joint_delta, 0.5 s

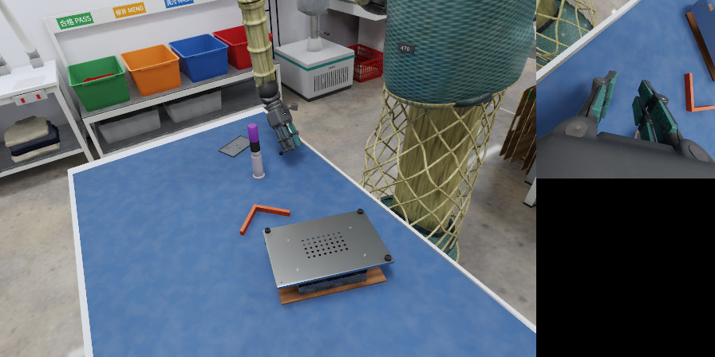R joints 119 9 -13 126 86 -40 -34, 503 -230 106, -1 56 -83, 93 31 20, 37. Torso joints 768. Base. Camera 1188 669 831, -42 -67 -61, -80 59 -9

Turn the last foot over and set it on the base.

R488362463541783658501500 T499 B500500500
